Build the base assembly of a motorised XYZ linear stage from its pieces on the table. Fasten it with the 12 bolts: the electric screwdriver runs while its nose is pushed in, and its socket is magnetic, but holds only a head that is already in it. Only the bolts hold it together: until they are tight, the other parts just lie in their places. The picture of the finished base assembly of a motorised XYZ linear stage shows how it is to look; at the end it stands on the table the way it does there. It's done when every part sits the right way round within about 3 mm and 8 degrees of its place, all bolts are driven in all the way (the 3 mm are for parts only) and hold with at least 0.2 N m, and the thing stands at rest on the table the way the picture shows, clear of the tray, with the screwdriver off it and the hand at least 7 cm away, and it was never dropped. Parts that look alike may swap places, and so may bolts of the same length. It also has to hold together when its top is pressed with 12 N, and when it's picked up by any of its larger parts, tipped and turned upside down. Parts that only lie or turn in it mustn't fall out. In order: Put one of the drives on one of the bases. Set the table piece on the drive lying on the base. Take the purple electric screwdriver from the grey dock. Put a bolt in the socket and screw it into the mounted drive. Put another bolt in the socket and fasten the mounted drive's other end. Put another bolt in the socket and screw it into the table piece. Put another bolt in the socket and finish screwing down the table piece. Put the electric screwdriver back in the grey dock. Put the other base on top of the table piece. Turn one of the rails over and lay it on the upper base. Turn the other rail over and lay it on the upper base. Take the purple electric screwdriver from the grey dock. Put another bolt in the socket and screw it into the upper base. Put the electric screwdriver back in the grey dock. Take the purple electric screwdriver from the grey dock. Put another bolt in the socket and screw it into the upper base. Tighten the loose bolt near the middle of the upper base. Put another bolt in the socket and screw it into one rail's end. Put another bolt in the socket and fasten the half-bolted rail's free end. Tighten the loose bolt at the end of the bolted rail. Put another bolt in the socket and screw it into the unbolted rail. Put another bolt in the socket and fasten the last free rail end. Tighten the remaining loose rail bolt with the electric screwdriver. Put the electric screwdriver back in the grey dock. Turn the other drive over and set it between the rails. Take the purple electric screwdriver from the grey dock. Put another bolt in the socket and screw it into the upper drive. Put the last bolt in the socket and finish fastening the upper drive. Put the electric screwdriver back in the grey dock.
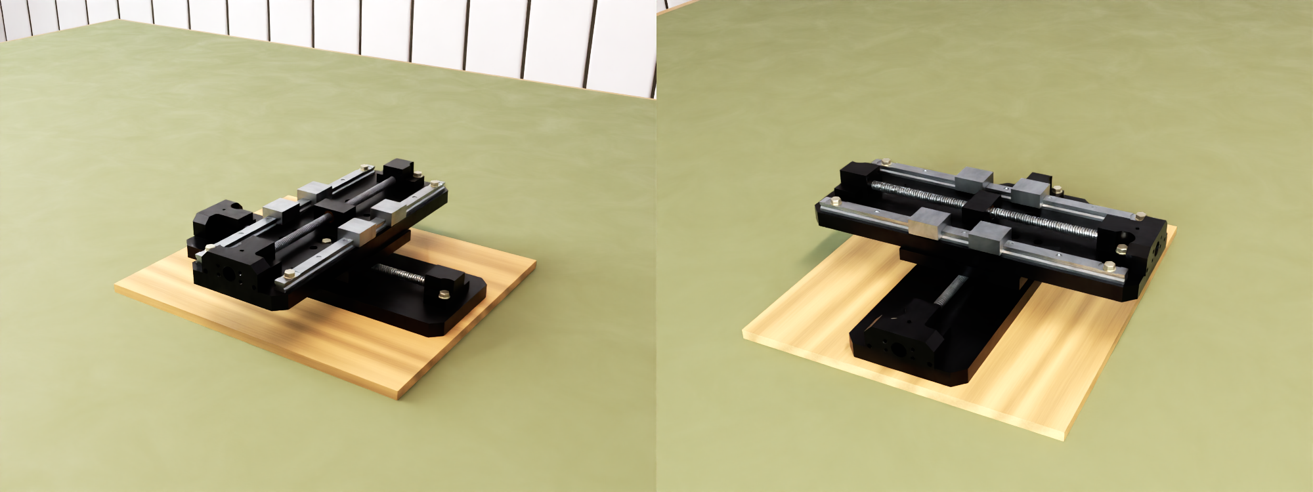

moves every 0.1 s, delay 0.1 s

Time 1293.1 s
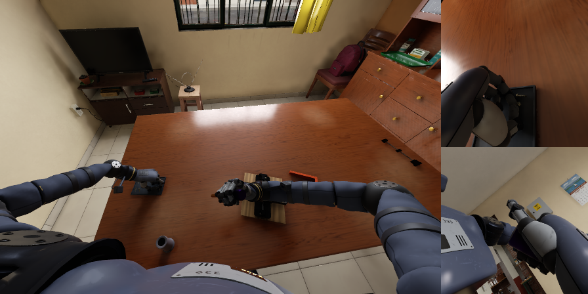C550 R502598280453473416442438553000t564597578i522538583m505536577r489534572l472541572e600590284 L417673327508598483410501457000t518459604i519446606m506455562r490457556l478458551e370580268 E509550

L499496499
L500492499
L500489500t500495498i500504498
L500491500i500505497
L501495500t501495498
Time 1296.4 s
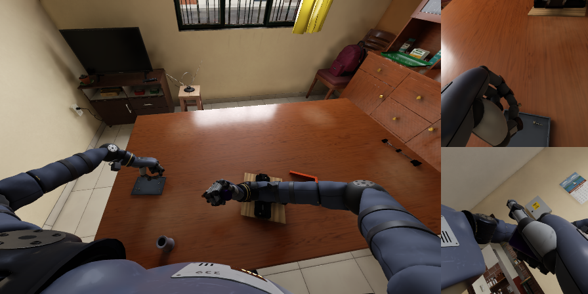C550 R493602281453473416442438553000t564597578i522538583m505536577r489534572l472541572e593594286 L423656332523591464416500446000t518459605i519446607m506455562r490457556l478458551e370578271 E509550

R488504502 L514496500491494494500
R487504501 L515499498491494494500
R487504501 L515500497491494494500
R488504501 L517500495491493493500
R489504502 L518500493491493493500
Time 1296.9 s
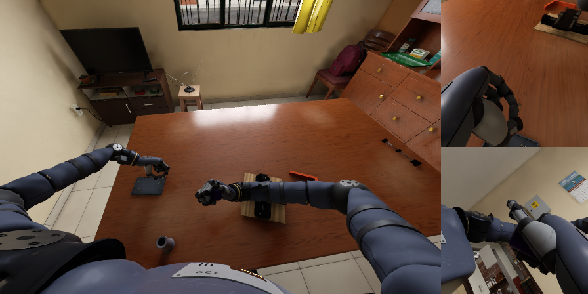C550 R486604282453473416442438553000t564597578i522538583m505536577r489534572l472541572e586597288 L431654331537580453423499437000t518459605i519446607m506455562r490457556l478458551e373582273 E509550

R489504501 L520500489491494493500
R490504502 L521500486492494493500
R493505501 L522500485492494492500e499502495
R495506501e493501502 L522500485492494492500
R497506500 L522500484493494493500
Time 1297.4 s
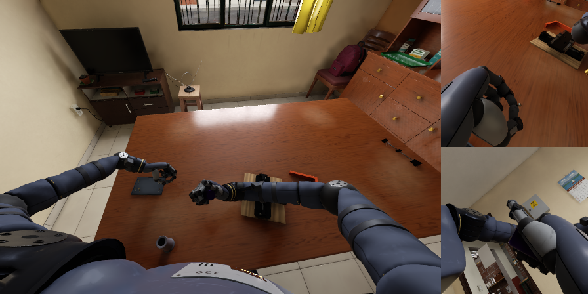C550 R481607283453473416442438553000t564597578i522538583m505536577r489534572l472541572e581599288 L443654325553566446430498428000t518459605i519446607m506455562r490457556l478458551e373585271 E509550

R499505500 L522501482493494493500
R500504499 L519501482494495494500
R500504499 L516500484495496495500
R500504500 L515500486496497495500
R500504500 L515500487497497495500
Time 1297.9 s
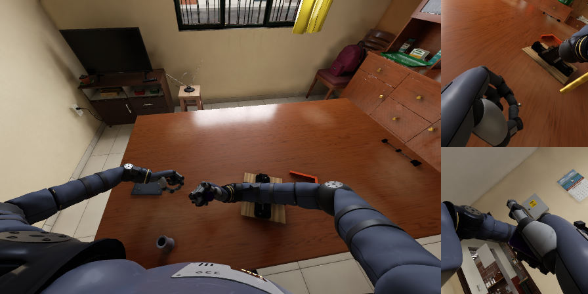C550 R480610283453473416442438553000t564597578i522538583m505536577r489534572l472541572e579601288 L454653316565553445437497422000t518459605i519446607m506455562r490457556l478458551e373587267 E509550

R500504500 L514500487497497495500
R500504500 L514500486496497496500
L514500487496497496500
R500501499 L513500489497497496500
L510500491498497497500e502507492
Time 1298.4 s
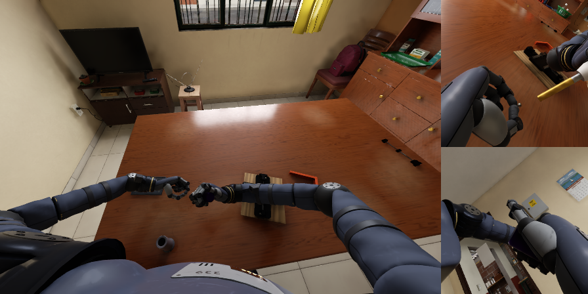C550 R480612283453473416442438553000t564597578i522538583m505536577r489534572l472541572e577602288 L462653309572544446441497419000t518459605i519446607m506455562r490457556l478458551e373590263 E509550

L508500493498498498500
L505500495
L502500497499500499500
hold
L500500499
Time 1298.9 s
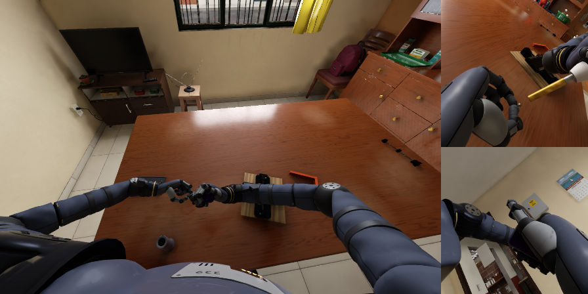C550 R480612283453473416442438553000t564597578i522538583m505536577r489534572l472541572e577602288 L465653307574540446443496418000t518459605i519446607m506455562r490457556l478458551e374592261 E509550

hold
hold
hold
hold
hold
Li501506496
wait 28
Lt501496498
hold
hold
hold
hold
hold
hold
hold
hold
hold
hold
hold
hold
L500500500500499500500
L500500500501498499500e500503493
L500500499502496499500
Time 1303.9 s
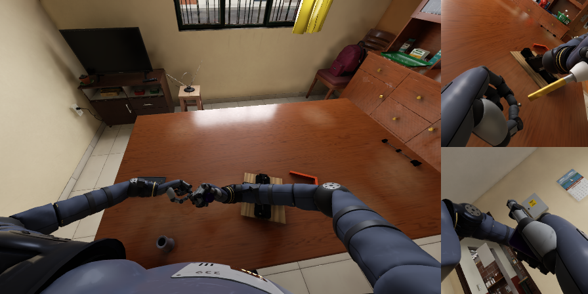C550 R480612283453473416442438553000t564597578i522538583m505536577r489534572l472541572e577602288 L465653307575540447444497417000t518459605i519446607m506455562r490457556l478458551e374592261 E509550

L501500498503495498500e500506485
L501499499505493498500
L500500499505492497500e503510476
L500500499506491497500e506513471
L500500498506490496500
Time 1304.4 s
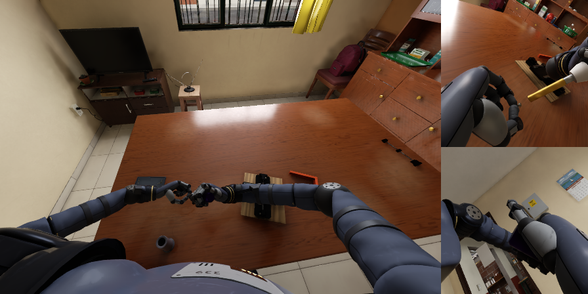C550 R480612283453473416442438553000t564597578i522538583m505536577r489534572l472541572e578602288 L465653307582540459454505411000t518459605i519446607m506455562r490457556l478458551e374595252 E509550

L500500498506489496500e511516466
L500500499507489496500e516519462
L500500498507489496500e519519462
L500500499506490496500e522518464
L500501499506490497500
